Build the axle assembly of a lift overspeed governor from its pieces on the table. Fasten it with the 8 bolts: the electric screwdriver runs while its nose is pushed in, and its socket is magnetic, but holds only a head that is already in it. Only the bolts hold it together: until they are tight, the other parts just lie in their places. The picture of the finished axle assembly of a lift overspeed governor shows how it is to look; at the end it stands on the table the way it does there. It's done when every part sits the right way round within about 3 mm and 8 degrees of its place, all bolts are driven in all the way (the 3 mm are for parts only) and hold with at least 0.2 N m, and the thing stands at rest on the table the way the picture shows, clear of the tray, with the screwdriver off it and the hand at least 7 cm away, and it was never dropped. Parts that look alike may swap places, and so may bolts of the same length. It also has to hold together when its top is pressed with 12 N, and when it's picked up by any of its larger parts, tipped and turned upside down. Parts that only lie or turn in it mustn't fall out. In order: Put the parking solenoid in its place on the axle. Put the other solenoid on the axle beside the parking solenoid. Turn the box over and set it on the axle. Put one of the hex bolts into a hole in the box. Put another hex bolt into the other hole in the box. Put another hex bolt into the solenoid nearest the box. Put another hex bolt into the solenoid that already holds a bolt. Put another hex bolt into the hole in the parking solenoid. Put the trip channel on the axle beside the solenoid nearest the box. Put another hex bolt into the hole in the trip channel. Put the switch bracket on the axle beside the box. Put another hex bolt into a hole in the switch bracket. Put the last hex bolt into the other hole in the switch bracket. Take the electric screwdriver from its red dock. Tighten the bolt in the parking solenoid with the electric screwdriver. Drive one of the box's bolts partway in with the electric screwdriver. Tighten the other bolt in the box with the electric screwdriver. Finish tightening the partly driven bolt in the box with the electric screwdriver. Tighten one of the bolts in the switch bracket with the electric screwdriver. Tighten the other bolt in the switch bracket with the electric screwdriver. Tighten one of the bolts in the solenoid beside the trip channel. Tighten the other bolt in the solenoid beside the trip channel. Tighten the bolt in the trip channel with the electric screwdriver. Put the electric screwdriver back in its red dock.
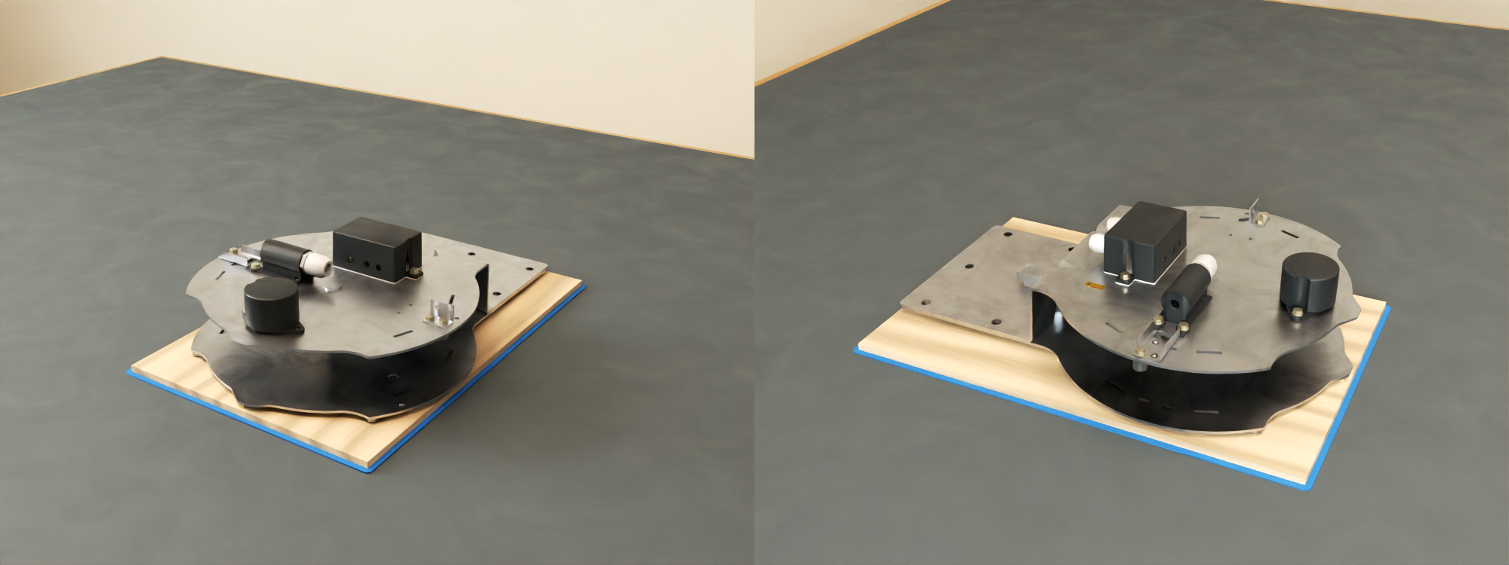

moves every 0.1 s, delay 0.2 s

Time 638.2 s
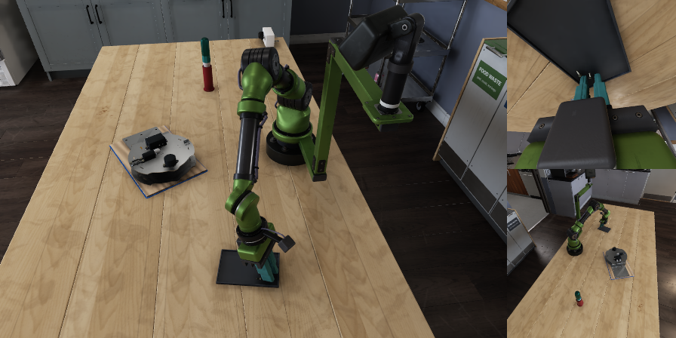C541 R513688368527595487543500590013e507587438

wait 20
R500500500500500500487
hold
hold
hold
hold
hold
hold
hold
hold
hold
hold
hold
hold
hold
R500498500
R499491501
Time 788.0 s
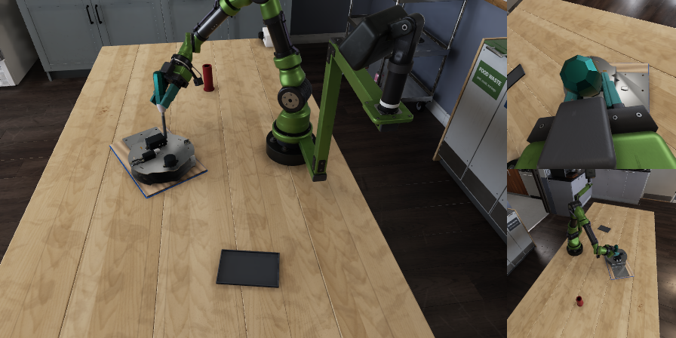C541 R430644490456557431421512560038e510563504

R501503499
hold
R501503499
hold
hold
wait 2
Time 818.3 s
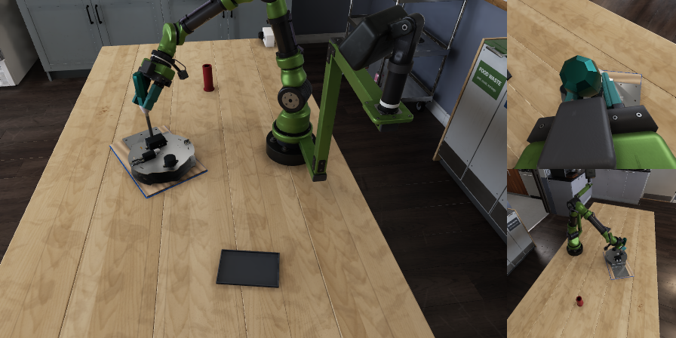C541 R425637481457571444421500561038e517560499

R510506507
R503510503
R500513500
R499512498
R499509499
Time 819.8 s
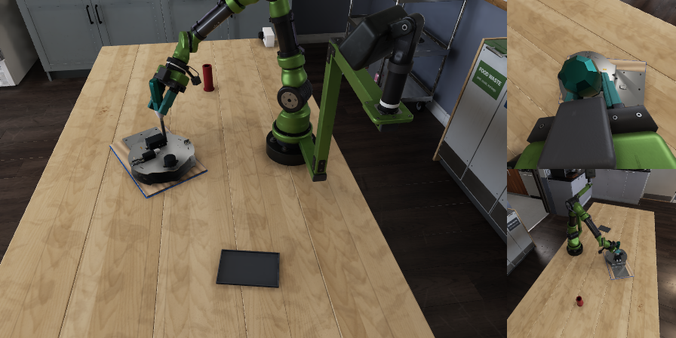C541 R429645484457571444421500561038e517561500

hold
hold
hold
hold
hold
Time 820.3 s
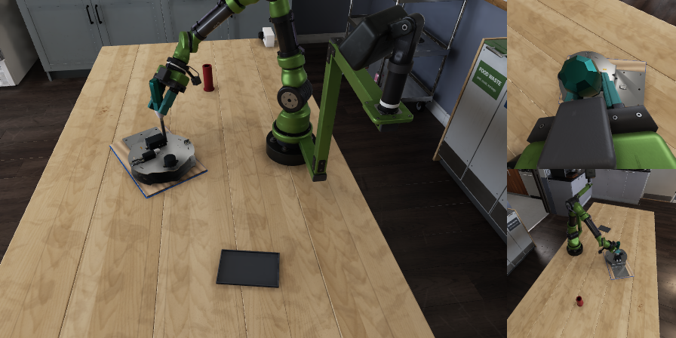C541 R429645484457571444421500561038e517561500

hold
R501501500
R501502500
R500503500
R500504500
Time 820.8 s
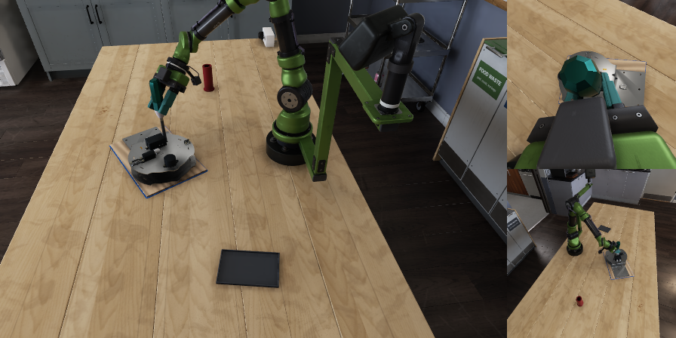C541 R429645484456571444421500561038e517561500

R501504500
R501504500
R501505500
hold
hold
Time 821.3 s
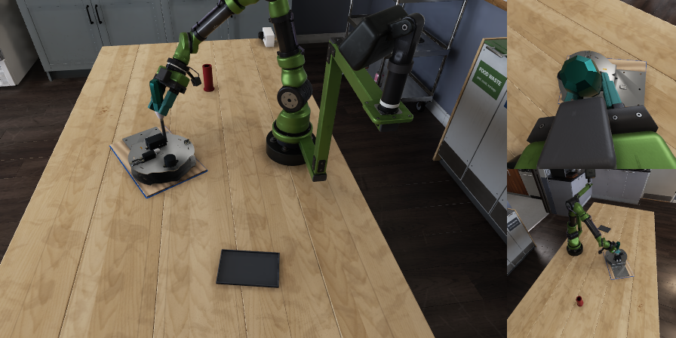C541 R429646484456571444421500561038e516561500

R501504500
hold
hold
hold
R501504500
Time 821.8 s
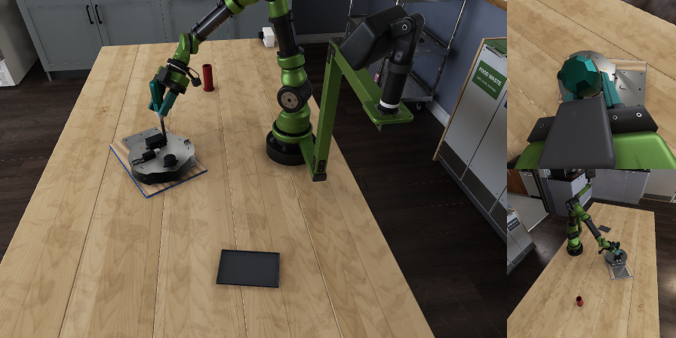C541 R429646484456570444421500561038e516561501

hold
hold
hold
hold
hold
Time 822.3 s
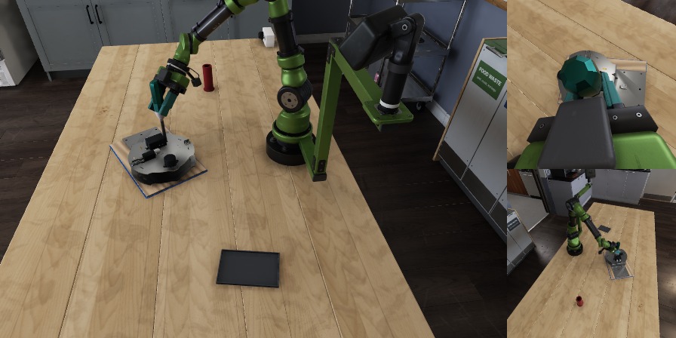C541 R429647484456570444421500561038e516561501

R500504500
hold
hold
hold
hold
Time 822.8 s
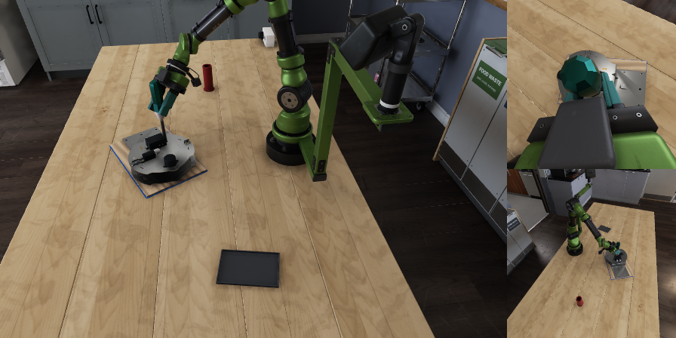C541 R429647484457571444421500561038e516561501

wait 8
Re497501496
hold
hold
hold
hold
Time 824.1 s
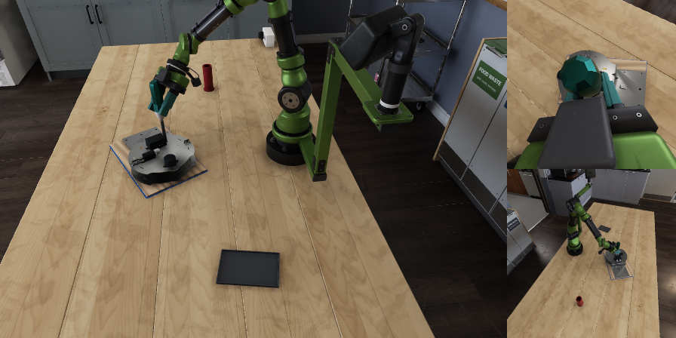C541 R429647484457571444421500561038e515561500

hold
R501502500
R500496500
R500490500
R500486500
R500482500
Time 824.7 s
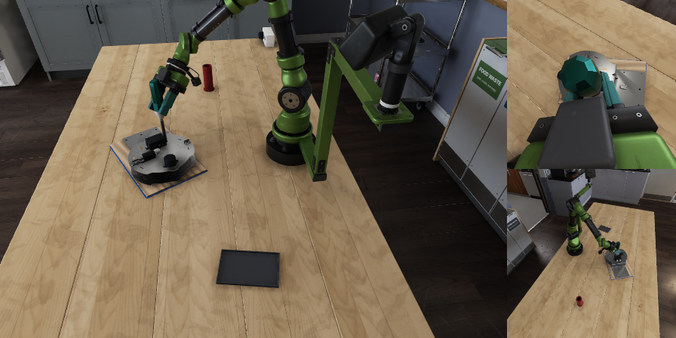C541 R429645484457571444421500561038e516560499

R502487499
R506493499
R512497497
R519498496
R525499495
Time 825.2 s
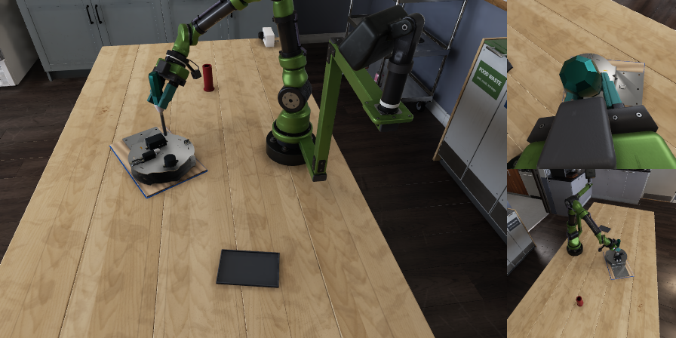C541 R431640483457571444421500561038e522559497

R528500494
R525500494
R520500496
R512501498
R506502499
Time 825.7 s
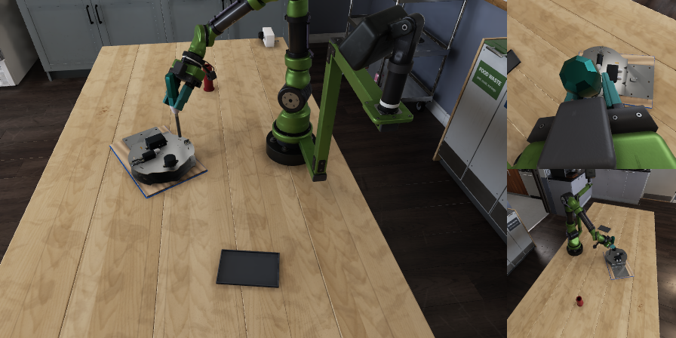C541 R445640480457571444421500561038e533558492

hold
R501500500
hold
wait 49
R499501500
R499504500
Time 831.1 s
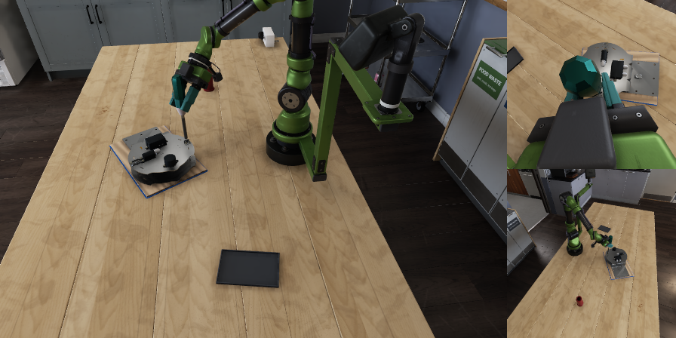C541 R447641480457571444421500561038e534558492

R498506499
R498506499
R499504499
R500503500
R500503500
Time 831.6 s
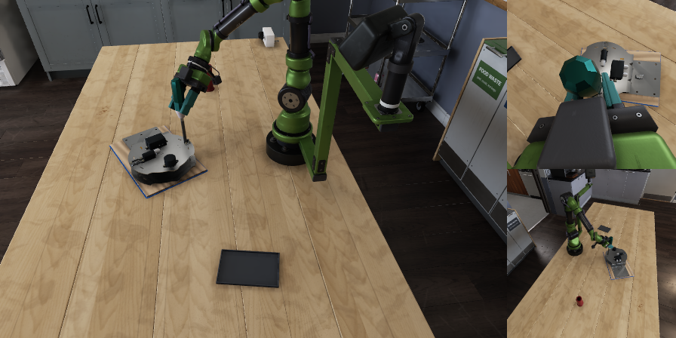C541 R446644479457571444421500561038e532558493

R500503500
R501503500
R501502500
R501503500
hold
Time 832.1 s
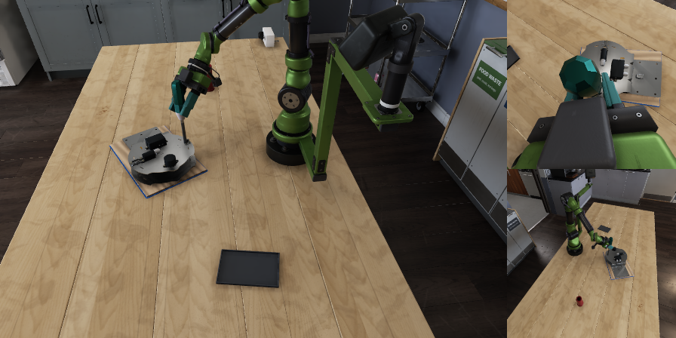C541 R446645480457571444421500561038e531558493

hold
hold
hold
hold
hold
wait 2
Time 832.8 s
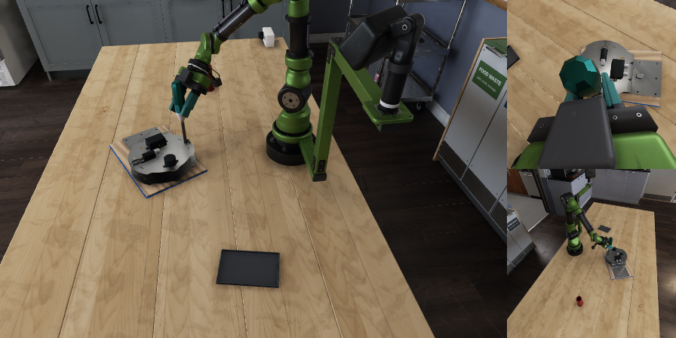C541 R446645480457571444421500561038e531558493

hold
hold
hold
R501503500
hold
R501503500
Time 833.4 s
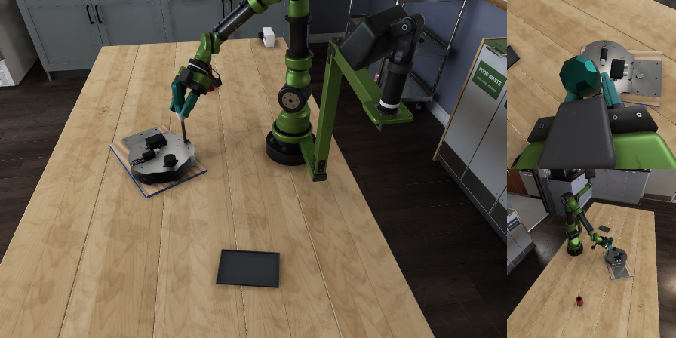C541 R446645480457571444421500561038e531558493

R501503499
hold
R500503500
hold
hold
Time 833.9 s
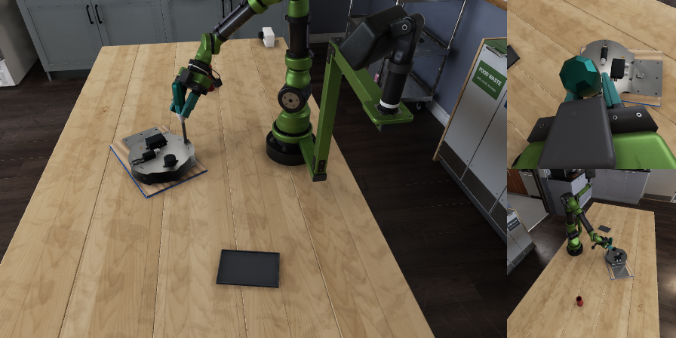C541 R447646480457571444421500561038e531558493

R501502500
hold
hold
hold
hold
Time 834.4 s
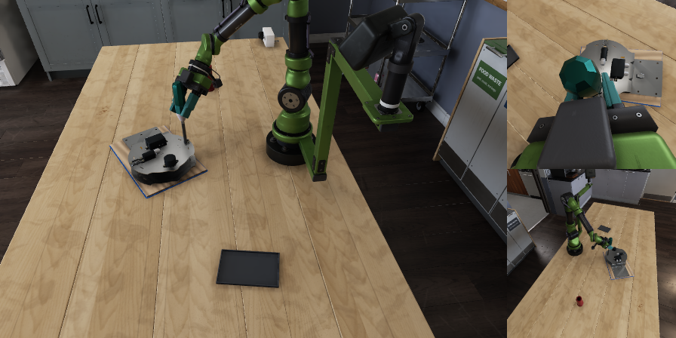C541 R447646480457571444421500561038e531558493

hold
R500501499
R500500499
hold
hold
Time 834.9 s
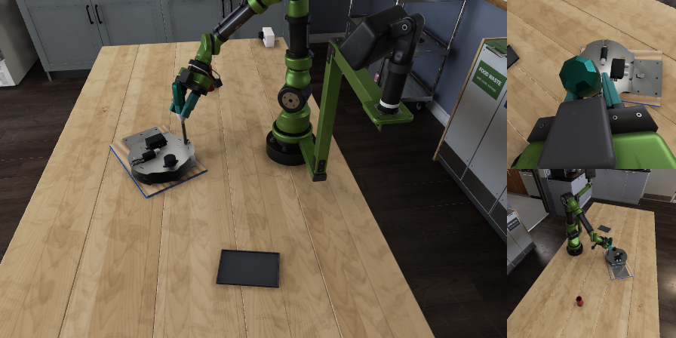C541 R447645480457571444421500561038e531558493

R500501500
hold
hold
hold
hold
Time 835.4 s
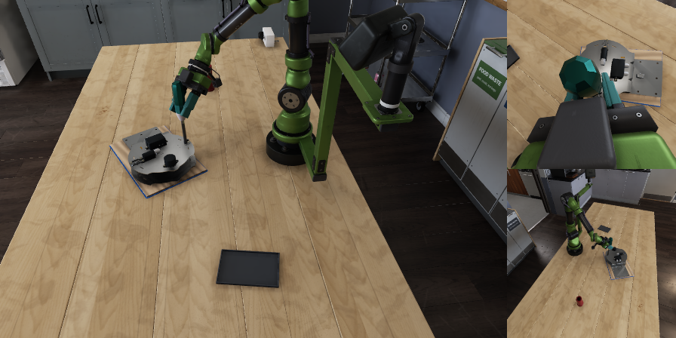C541 R447645480457571444421500561038e531558493

hold
hold
hold
hold
hold
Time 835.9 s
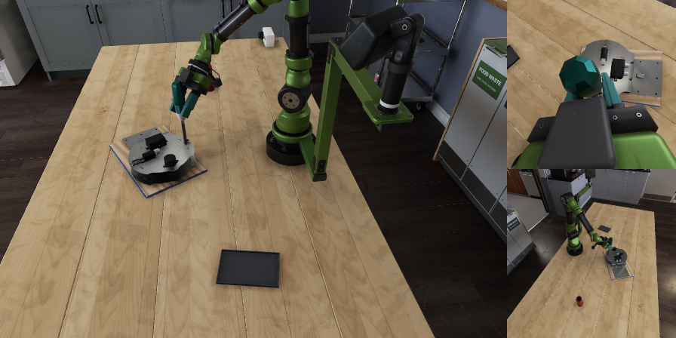C541 R447645480457571444421500561038e531558493

hold
R500503500
R500504500
R501504500
hold
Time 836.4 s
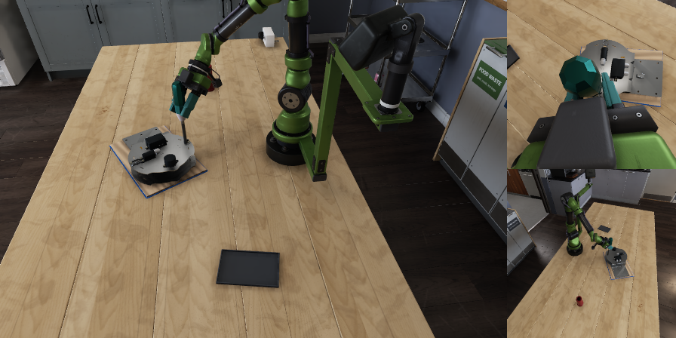C541 R447646480457571444421501561038e531558493

R500503500
R500504500
hold
hold
hold
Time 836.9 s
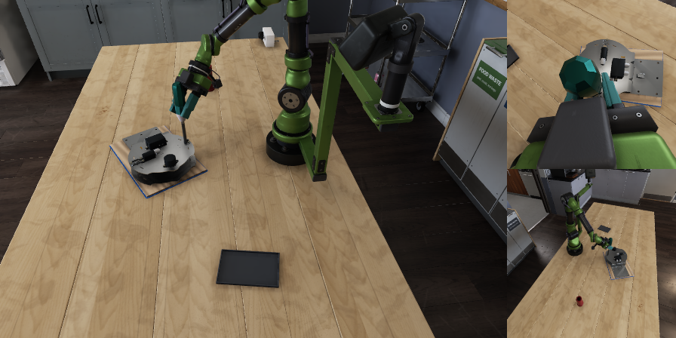C541 R447646480457571444421500561038e530558494

hold
hold
hold
hold
hold
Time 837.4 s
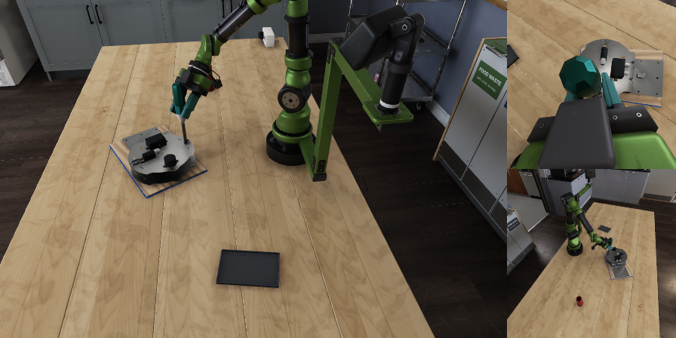C541 R447646480457571444421500561038e530558494

hold
R500503500
hold
R500501500
R500500500
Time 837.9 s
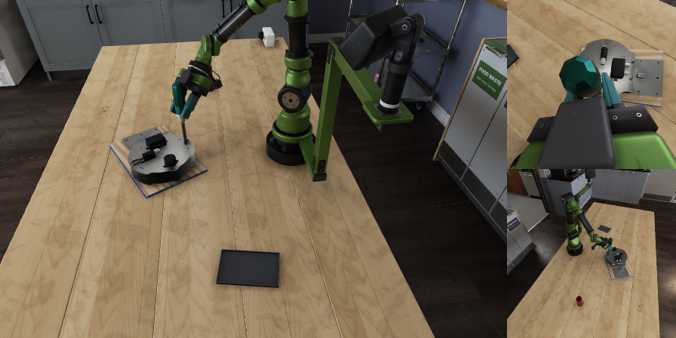C541 R447646480457571444421500561038e530558494

R500500500
R500500500
hold
hold
hold
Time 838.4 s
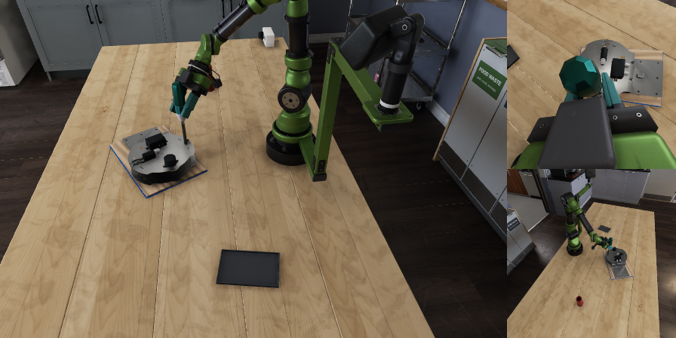C541 R447646480457571444421501561038e530558494

hold
hold
hold
hold
hold
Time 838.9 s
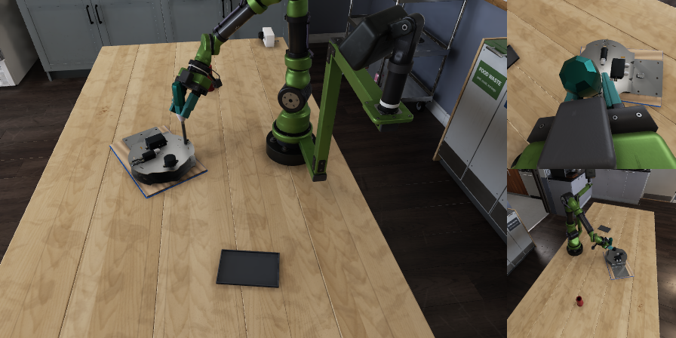C541 R447646480457571444421501561038e530558494

hold
hold
hold
hold
hold
hold
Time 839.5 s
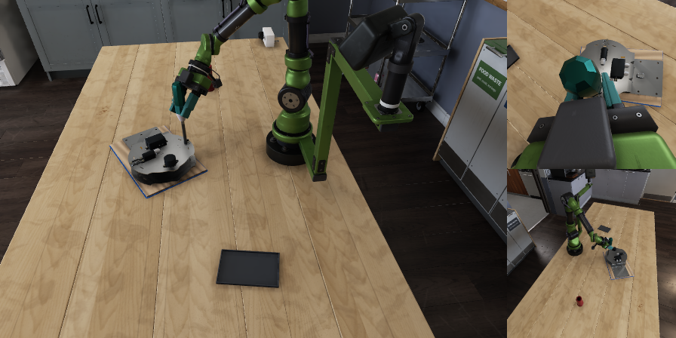C541 R447646480457571444421501561038e530558494

hold
hold
hold
hold
hold
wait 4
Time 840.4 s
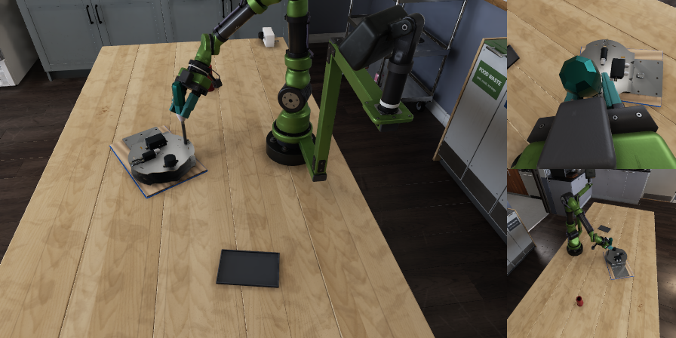C541 R447646480457571444421501561038e530558494

hold
hold
hold
hold
hold
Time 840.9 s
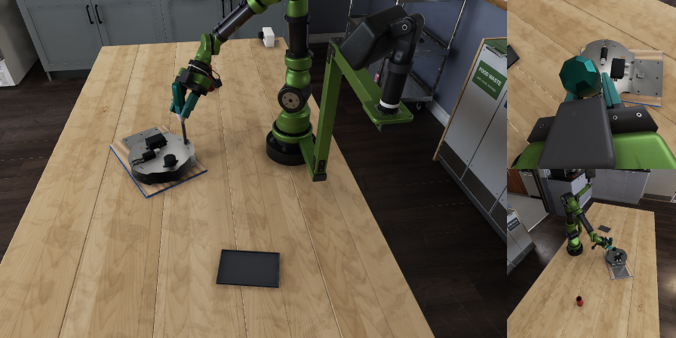C541 R447646480457571444421501561038e530558494

hold
hold
hold
hold
hold
hold
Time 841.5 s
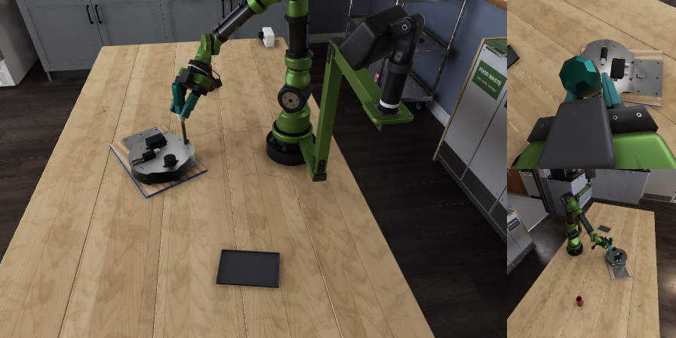C541 R447646480457571444421501561038e530558494

hold
hold
hold
hold
hold
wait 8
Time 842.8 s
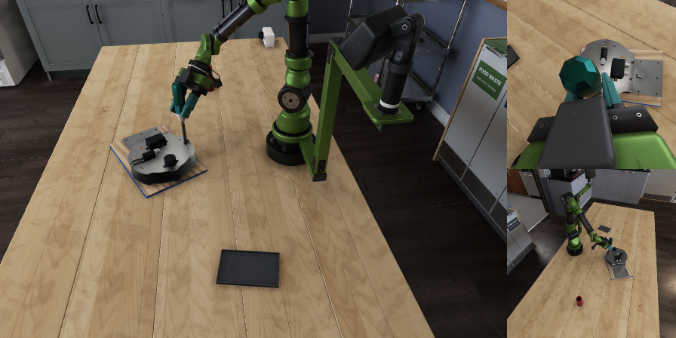C541 R447646480457571444421501561038e530558494

hold
hold
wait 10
R501501500
R501502500
R501503500
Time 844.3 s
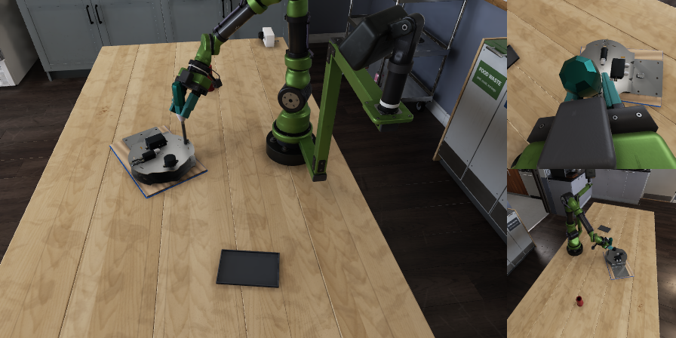C541 R447646480457571444421500561038e531558493

R500504500
R500504500
R500504500
R500505500
hold
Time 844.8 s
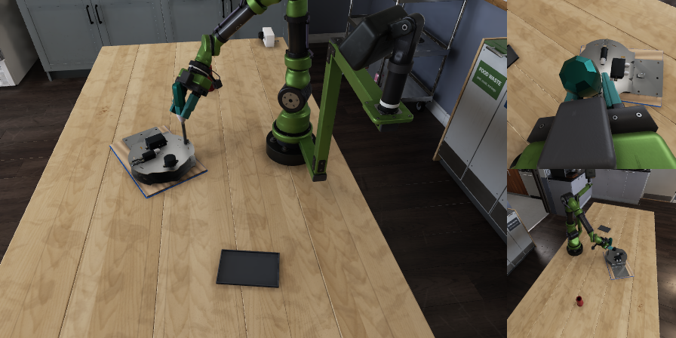C541 R447647480457571444421500561038e530558494

R501504500
hold
hold
R500504500
hold
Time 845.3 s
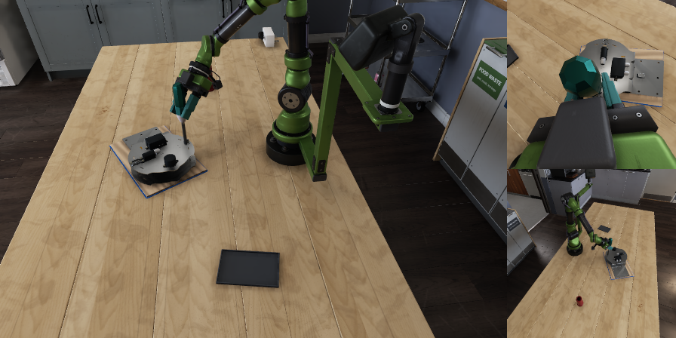C541 R447647480457571444421500561038e530558494

hold
hold
hold
hold
hold
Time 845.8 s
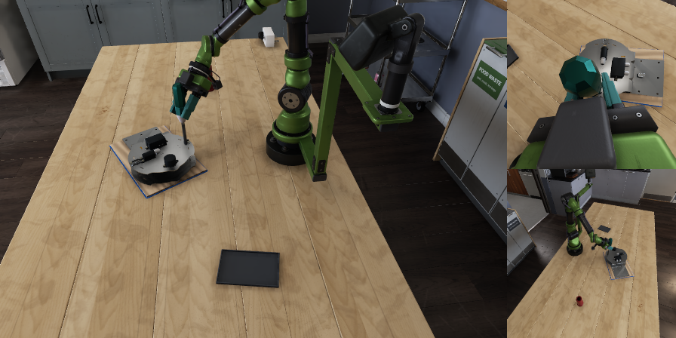C541 R447647480457571444421501561038e530558494

hold
hold
hold
hold
hold
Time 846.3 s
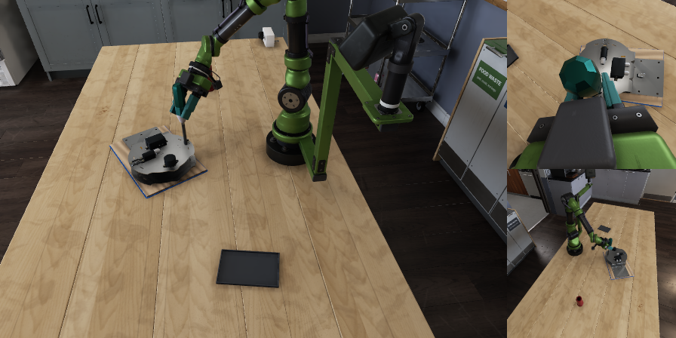C541 R447647480457571444421501561038e530558494

R501504500
hold
hold
hold
hold
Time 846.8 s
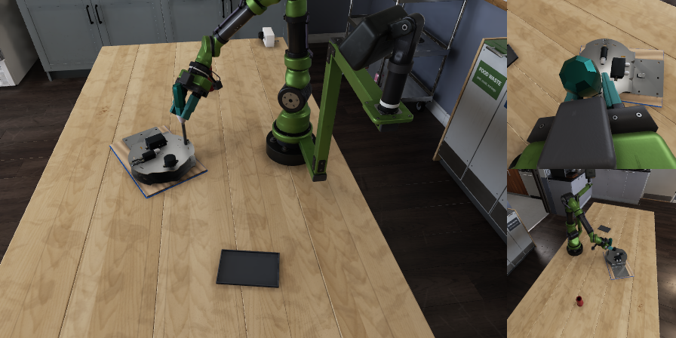C541 R447647480457571444421500561038e530558494

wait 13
R500503500
R500498500
R500492499
R501488499
R501484499
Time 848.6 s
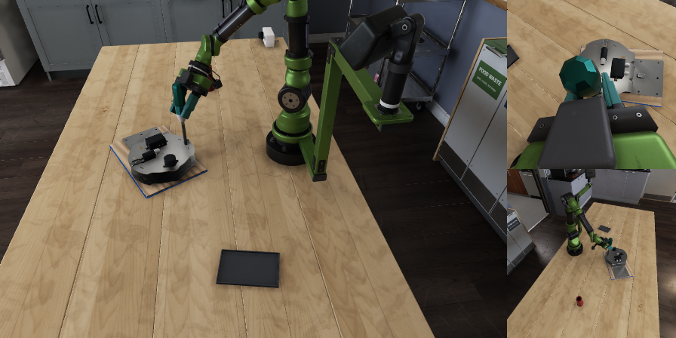C541 R447645480457571444421500561038e531558493

R502487500
R503492501501500499500
R503498502
R503503503
R501507503501500500500
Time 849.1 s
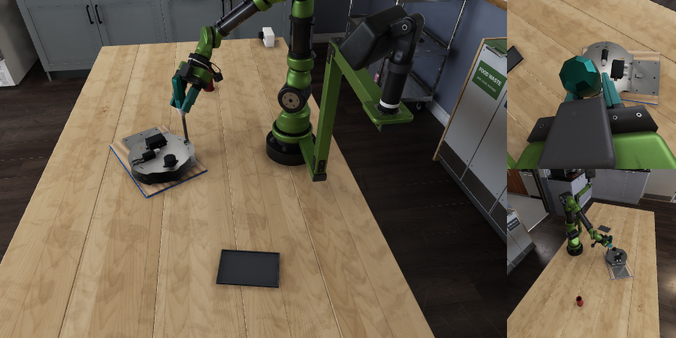C541 R448641480458572445421501561038e535558492

R499508502
R500506501
R500503501
R500502501
R500502500
